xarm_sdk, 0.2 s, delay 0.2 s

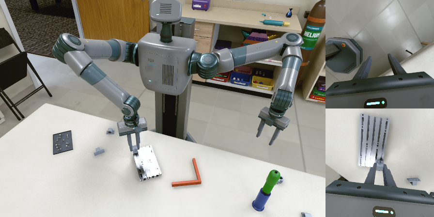R 491 0 52, 0 0 -100, 61 -79 0, 23. L 192 606 43, 0 -1 -100, 50 87 -1, 62. Base. Camera 1135 379 889, -73 -27 -63, -35 94 1
right.set_servo_cartesian([491.4, -0.3, 52.0, 180.0, 0.1, 37.9])
right.set_gripper_position(155)
left.set_servo_cartesian([192.1, 605.7, 43.3, -179.6, 0.3, 150.2])
left.set_gripper_position(409)
base.move(0.0, 0.0, 0.0)

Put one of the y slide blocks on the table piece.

right.set_servo_cartesian([491.2, -0.3, 52.1, 180.0, 0.1, 37.9])
right.set_gripper_position(8)
left.set_servo_cartesian([190.4, 606.5, 34.4, -180.0, 0.1, 150.2])
